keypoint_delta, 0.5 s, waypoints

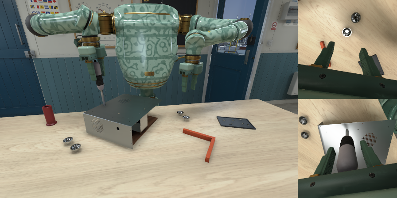R -219 112 596, 3 99 10, 29 -11 95, 54. L 189 189 644, -2 100 4, 81 0 58, 54. Base. Camera 364, 0 35 94, 100 1 0

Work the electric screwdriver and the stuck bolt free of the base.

R499500499478500512525500488 L500500500 B500500500
